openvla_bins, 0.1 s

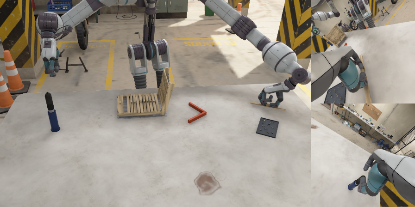R -482 -140 1445, 2 86 51, 3 51 -86, 14, tips 24 34 133, 26 83 135, 8 54 93. L 638 15 1721, -10 88 47, 93 24 -26, 4, tips 24 -40 133, 27 -73 135, 9 -56 79. Base. Camera 966, 0 -84 -54

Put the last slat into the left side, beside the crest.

128 128 128 128 128 128 31 128 128 128 128 128 128 128 128 128 126 114 119 128 125 125 0 128 128 128 128 128 128 128 128 128 128 128 128
